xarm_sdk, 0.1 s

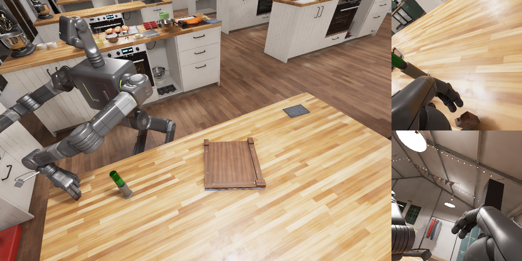R 505 -264 280, 12 91 -40, 32 35 88, 48, tips 15 15 124, 24 78 125, 6 79 125, -10 40 65, -22 39 59. L 467 8 54, 0 0 -100, -6 -100 0, 33, tips 15 -23 125, 24 -71 125, 7 -70 125, -10 -40 66, -21 -39 60. Base. Camera 654 771 850, -66 -30 -69, -35 93 -7
right.set_servo_cartesian([505.3, -263.7, 279.9, 114.7, -14.7, 165.9])
right.set_gripper_position(429)
right.move_thumb(15.2, 15.1, 123.9)
right.move_index(23.9, 78.4, 125.1)
right.move_middle(6.4, 78.7, 124.8)
right.move_ring(-9.5, 40.0, 65.5)
right.move_little(-21.5, 39.4, 59.2)
left.set_servo_cartesian([466.7, 8.4, 53.7, -179.9, -0.1, -3.4])
left.set_gripper_position(290)
left.move_thumb(15.3, -22.7, 124.6)
left.move_index(23.7, -70.7, 125.1)
left.move_middle(6.5, -70.2, 125.1)
left.move_ring(-9.7, -40.4, 65.6)
left.move_little(-21.3, -39.1, 59.7)
base.move(0.0, 0.0, 0.0)

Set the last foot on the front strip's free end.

right.set_servo_cartesian([505.2, -263.7, 280.0, 114.7, -14.6, 165.9])
right.set_gripper_position(430)
right.move_thumb(15.3, 16.0, 123.9)
right.move_index(23.1, 78.6, 125.0)
right.move_ring(-9.5, 40.1, 65.5)
right.move_little(-21.4, 39.4, 58.5)
left.set_servo_cartesian([467.0, 8.2, 38.6, -180.0, -0.2, -3.5])
left.set_gripper_position(293)
left.move_thumb(15.4, -22.7, 124.6)
left.move_index(23.7, -70.8, 124.9)
left.move_middle(6.5, -70.1, 125.1)
left.move_ring(-9.8, -40.3, 64.9)
left.move_little(-21.1, -39.5, 59.1)
